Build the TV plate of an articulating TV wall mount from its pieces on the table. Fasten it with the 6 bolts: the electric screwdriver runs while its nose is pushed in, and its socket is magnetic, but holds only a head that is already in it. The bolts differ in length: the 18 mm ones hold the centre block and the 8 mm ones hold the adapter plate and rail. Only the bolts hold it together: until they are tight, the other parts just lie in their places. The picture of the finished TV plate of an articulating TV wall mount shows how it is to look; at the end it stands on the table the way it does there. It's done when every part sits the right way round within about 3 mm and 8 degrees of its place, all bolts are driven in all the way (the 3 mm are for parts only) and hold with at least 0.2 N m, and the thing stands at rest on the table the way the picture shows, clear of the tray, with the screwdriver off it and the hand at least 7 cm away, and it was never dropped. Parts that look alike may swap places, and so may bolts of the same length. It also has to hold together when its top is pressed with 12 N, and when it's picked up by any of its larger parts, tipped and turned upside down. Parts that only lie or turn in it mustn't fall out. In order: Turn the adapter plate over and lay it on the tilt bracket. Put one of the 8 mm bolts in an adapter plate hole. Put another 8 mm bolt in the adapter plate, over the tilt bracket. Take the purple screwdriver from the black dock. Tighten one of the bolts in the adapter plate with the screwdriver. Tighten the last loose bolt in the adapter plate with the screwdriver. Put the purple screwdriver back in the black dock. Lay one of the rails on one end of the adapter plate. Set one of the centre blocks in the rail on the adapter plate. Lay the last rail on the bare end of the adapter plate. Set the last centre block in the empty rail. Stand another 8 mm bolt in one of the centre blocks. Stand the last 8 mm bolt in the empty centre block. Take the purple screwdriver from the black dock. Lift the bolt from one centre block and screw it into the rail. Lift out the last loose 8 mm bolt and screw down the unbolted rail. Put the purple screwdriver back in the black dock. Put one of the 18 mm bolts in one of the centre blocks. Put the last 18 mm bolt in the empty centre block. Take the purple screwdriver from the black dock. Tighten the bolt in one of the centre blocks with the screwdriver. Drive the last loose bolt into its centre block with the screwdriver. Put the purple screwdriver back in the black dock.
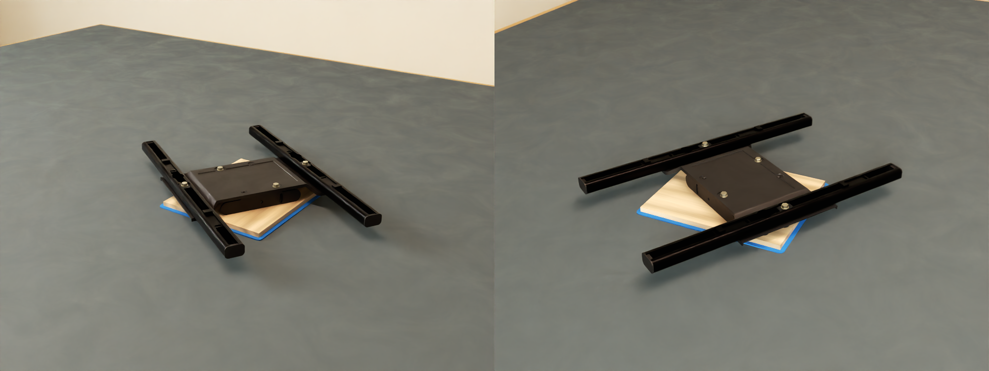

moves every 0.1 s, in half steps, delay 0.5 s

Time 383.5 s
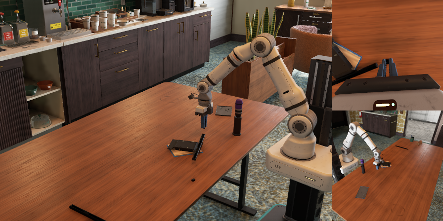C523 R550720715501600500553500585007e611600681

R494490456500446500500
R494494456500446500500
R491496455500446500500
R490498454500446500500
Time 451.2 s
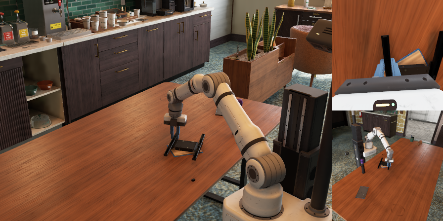C523 R512727696500600499597500475018e551628623

R500502500501506502500
hold
R502500499
hold
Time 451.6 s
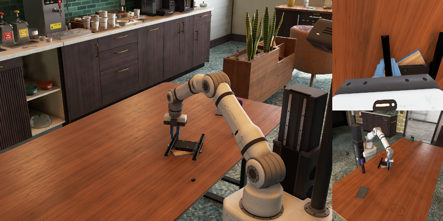C523 R512727696500600500597500476018e551628623

hold
R500500500499498498500
hold
R500500500500496500500
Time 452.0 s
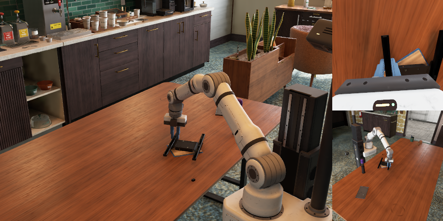C523 R512728696499600500596501473018e551628623

hold
R500500500500498500500
hold
hold
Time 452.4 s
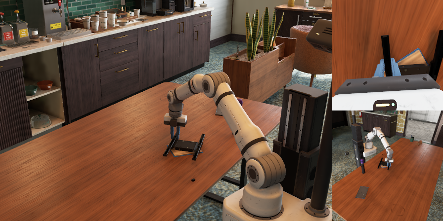C523 R512728696500600500596500473018e551628623

hold
R500500500500498500515
R500500500500498500510
hold
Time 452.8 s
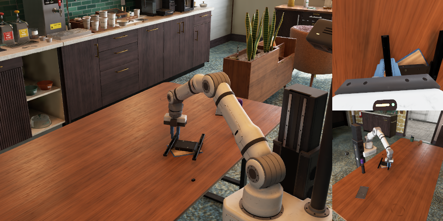C523 R512728696500600500597500474018e551628623

hold
hold
hold
hold
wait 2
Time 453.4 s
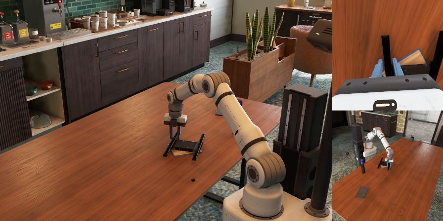C523 R512728696500600500597500475028e551628623

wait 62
R500494500
R502482499
R503472493
R503466483
R507470464502498499500
R512478440502496499500
R519486419504494499503
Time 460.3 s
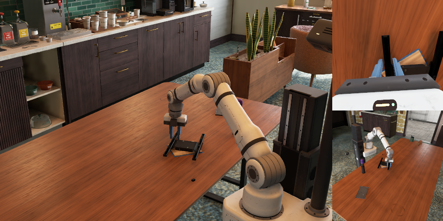C523 R512727696500600500597500475028e551628623

R522486402504494499500
R522482392504492499500
R523484389503492498500
R521488390503494498503
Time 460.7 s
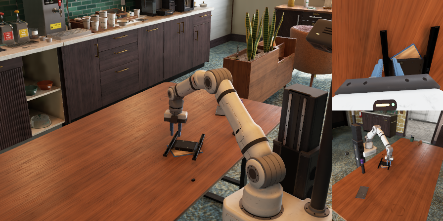C523 R513721690500600501597500476028e553620617

R521488390504494499503
R522490392504492499496
R525498392504492499500
R525508392503492498500
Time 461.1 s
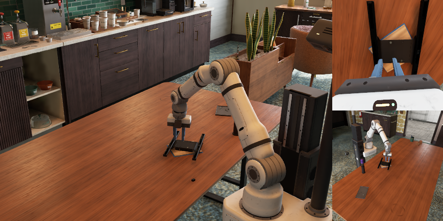C523 R517718672500600504598501480028e556609606

R527512391502494499500
R527514389503494501500
R529514390504494499500
R525514395504492499500
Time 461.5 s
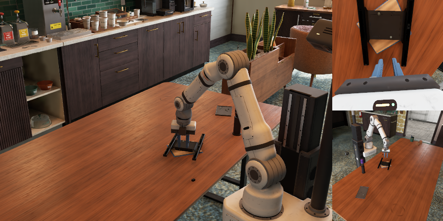C523 R521716649500600508599501485026e561597590

R520512406502494499500
R515512424502494499500
R510514447
R506516469500498500500
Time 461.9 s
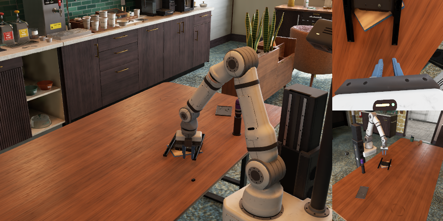C523 R527719624500599512600501491026e568590574

R502516489
R501512497
hold
R500502500
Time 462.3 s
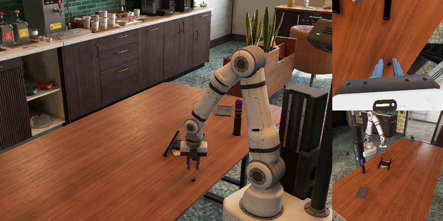C523 R530722608501599514600500495026e570588566

hold
hold
hold
hold
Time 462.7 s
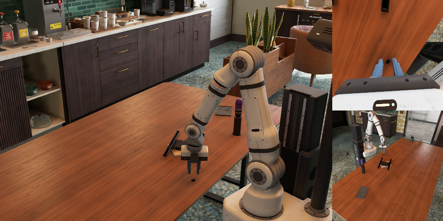C523 R530724607500599514600500495026e569588567

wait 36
R500498500
R500494500
R500488500500498500500
R501486497497492499500
R499490496494484499500
R499494491490476500500
R498498490486468497500
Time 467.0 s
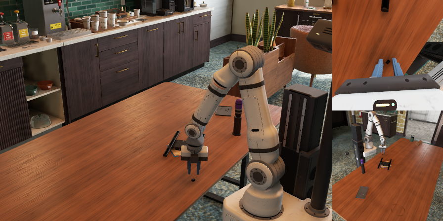C523 R530724607501599514600500495026e569588567

R498498487484460494500
R497498485483454493500
R499498484484452491500
R499498484483452490500
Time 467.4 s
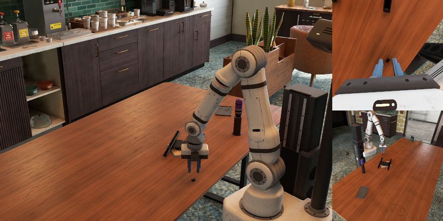C523 R530722606500599512600500500026e571587566

R497498482483450490500
R496498483484450491500
R497498482485452496500
R499498484484452501500
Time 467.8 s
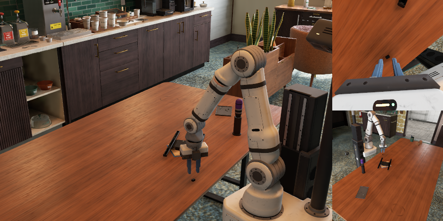C523 R529721604501600501596498527026e570588567

R499498484480454506500
R499500484480454509500
R496500483478454510500
R497500482477454509500
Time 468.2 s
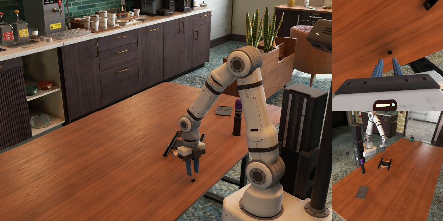C523 R529721600509599492581498558026e567589569

R496500483473454507500
R497500485476452507500
R497502485477452509500
R499500484480454514500
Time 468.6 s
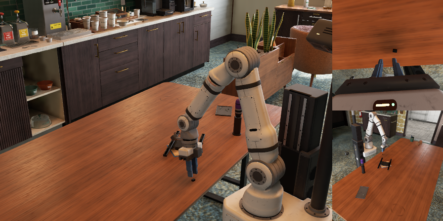C523 R528721597510598482558509581026e566589571

R499502484483456517500
R499502484484458523500
R499502484483458529500
R499502484482460530500
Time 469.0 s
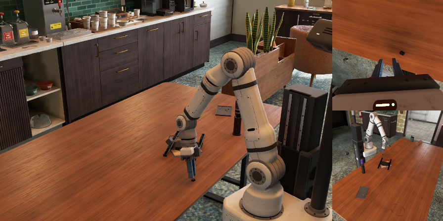C523 R528721594512594469528527592026e563591574

R499502484478462528500
R497502485475462524500
R495502486474462523500
R497502485476464522500
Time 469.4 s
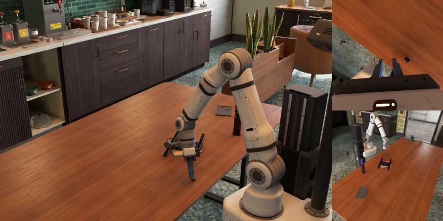C523 R527721591512591461494539592026e561592576

R499502484479468522500
R499502484484470526500
R497504485487472531500
R498504487491474536500
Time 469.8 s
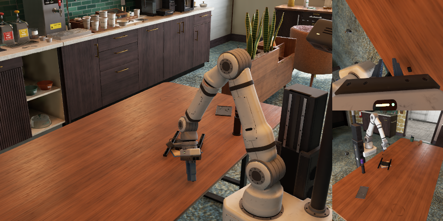C523 R526722587506586449458549577026e559594581

R498504487493476539500
R499504484491476540500
R497504485488474540500
R496504488486472539500
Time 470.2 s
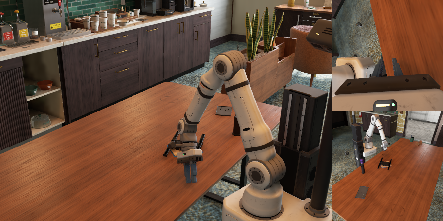C523 R526722585505580440437549560026e557596584

R498504487483472539500
R498506487482472537500
R498506490481472533500
R497508492483478524500
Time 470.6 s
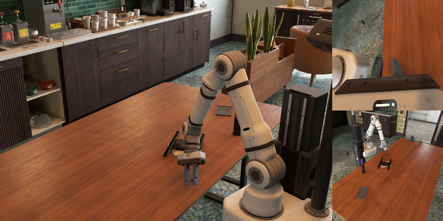C523 R526723582496576435417533544026e558597586

R498512494489484515500
R499516496494492509500
R501518497498496504500
R500516500
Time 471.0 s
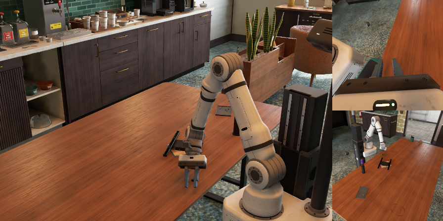C523 R525724579490565425403509522026e555602594

hold
hold
hold
hold
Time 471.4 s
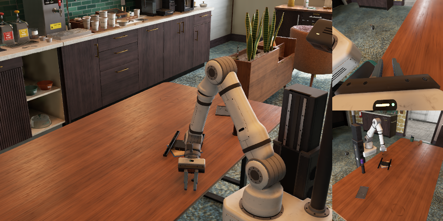C523 R524726578491559420401501512026e552605598

hold
hold
hold
hold
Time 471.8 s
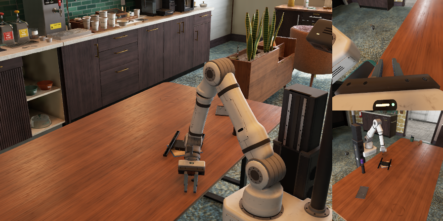C523 R524728578491558419401500511026e550607599

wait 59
R500498500
R500490500
R502478499
R504464499
R504450499
R502436499
R499424498
R500408500
R500396500
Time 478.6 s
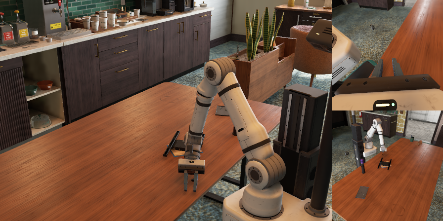C523 R524726578491559419401500511026e552606598

R498390501
R496390498
R498390497
R501394497
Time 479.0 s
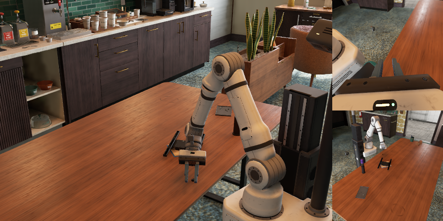C523 R525714577491559420401500511026e558598590

R500404500
R500418500
R498442501
R498464501
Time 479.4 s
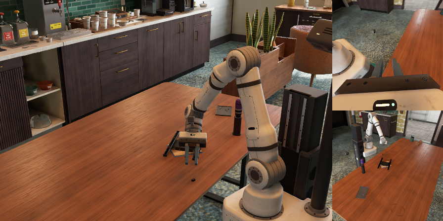C523 R525690577491559420401500511026e572588572

R498484501
hold
hold
hold
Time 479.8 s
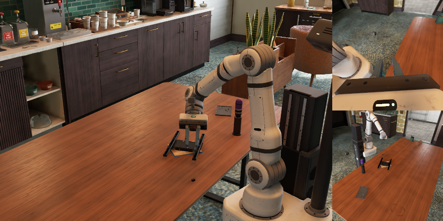C523 R525673577491559420401500511026e578586564

hold
hold
hold
hold
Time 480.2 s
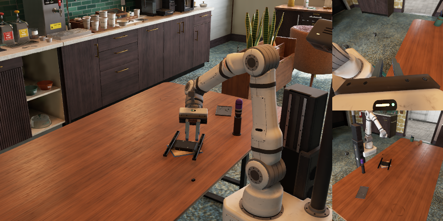C523 R525668577491559420401500511026e580586563

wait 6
R499500498500498500500 B500500508
R498500490500496500500 B500500523
R495500475500490500500 B500500544
R493500459500486500500 B500500565
R493500451500482500500 B500499582
R497500453500482500500 B501499593
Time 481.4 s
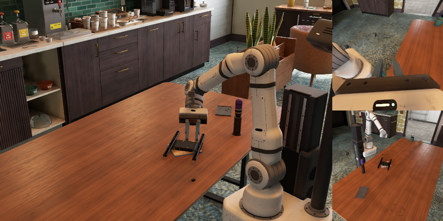C523 R525669577491558419401500511026e580586563

R500498461500486500500 B501498597
R500498476500492500500 B499497593
R499500498 B499498583
R497500514500504500500 B501499566
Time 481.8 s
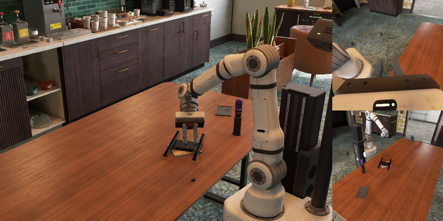C523 R523669562507558419400500492026e580585559

R494500526500512500500 B501497544
R489500547500518500500 B497497526
R490500548500518500500 B491497515
R493500539500514500500 B484497508
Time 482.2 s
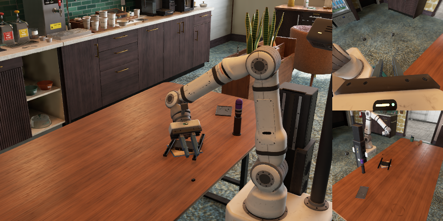C523 R524668545525559423405500470026e580585554

R494500531500510500500 B478498502
R498500521500508500500 B471498497
R498500518500506500500 B465498494
R500500514500504500500 B460499491
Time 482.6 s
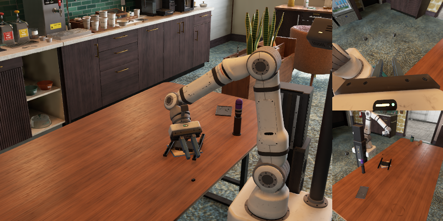C523 R524668546524559423404501470026e581586555

R501500509500502500500 B455499491
R501500504500502500500 B451500491
B447500490
R501500502 B444500490
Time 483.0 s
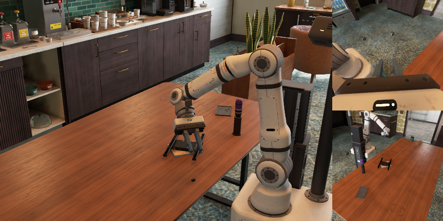C523 R529669559521559422403500475026e586586566

B441501490
B440501490
R502500499 B439502490
B440502490
